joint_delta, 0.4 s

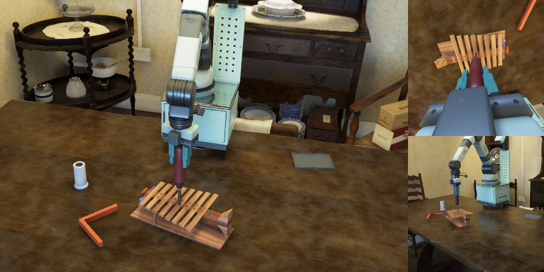R joints -16 31 -10 110 8 39 16, 452 35 225, 1 0 -100, -25 -97 0, 32. Camera 1684 339 1072, -84 -16 -51, -21 98 4

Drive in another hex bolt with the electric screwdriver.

R502503502503502494498468
